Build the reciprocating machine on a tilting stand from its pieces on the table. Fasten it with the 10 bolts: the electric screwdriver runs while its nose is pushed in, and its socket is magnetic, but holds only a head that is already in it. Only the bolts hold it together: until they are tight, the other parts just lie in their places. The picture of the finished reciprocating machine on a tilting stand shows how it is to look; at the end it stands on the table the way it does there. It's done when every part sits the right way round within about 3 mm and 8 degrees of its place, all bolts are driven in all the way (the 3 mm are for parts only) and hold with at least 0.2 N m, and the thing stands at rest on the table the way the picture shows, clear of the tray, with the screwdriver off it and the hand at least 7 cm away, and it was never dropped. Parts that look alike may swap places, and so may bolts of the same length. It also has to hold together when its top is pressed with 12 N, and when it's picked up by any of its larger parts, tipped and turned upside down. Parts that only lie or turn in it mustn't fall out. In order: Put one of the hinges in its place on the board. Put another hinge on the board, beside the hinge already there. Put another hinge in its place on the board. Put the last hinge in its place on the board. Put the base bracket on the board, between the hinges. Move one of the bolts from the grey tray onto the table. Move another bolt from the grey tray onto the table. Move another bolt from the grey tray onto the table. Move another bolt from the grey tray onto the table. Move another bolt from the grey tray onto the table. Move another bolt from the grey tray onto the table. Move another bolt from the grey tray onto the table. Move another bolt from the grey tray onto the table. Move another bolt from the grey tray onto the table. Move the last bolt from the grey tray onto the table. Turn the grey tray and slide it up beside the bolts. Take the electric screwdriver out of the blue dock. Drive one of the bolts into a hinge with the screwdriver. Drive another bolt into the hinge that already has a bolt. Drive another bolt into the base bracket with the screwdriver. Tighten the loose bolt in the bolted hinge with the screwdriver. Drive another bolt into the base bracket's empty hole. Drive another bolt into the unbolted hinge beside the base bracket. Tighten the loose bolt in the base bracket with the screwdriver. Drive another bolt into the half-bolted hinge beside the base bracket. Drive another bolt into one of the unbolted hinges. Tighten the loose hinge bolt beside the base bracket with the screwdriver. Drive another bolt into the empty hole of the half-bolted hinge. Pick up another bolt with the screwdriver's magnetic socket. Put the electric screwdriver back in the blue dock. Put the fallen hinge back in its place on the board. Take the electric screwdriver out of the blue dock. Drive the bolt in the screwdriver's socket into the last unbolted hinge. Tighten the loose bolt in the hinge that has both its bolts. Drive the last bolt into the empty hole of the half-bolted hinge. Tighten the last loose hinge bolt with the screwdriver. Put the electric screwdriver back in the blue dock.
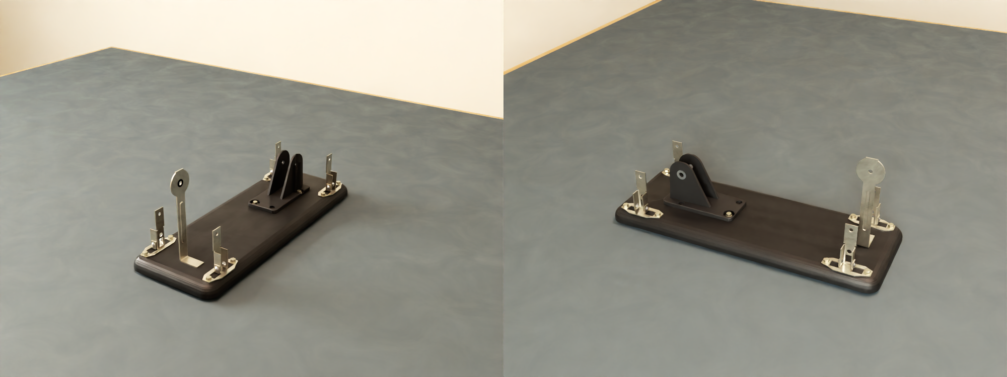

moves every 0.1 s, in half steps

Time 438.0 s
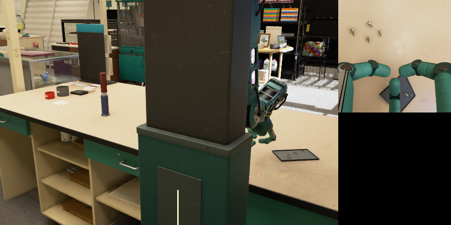C517 R583619552511581557571453553016t500484636i514508636m486508636e550566476

R539502499526446469500
R539502499525444466500
R539502499521444465500
R539500499518444466500
R540498501515442465500
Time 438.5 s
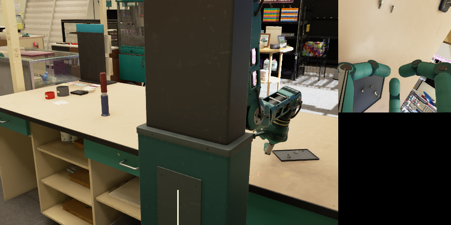C517 R593619553497565576521426564016t500484636i514508636m486508636e552566474

R540500501511442464500
R539500503508442465500
R539500503506442464500
R538500501503444463500
R536500500498444463500
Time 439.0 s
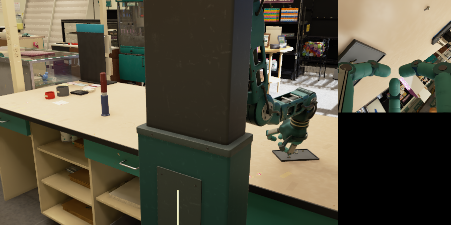C517 R604619553477563574463424553016t500484636i514508636m486508636e559564479

R537498503496444463500
R537496504494444462500
R537498504492444463500
R535498504488444462500
R535498502486444461500
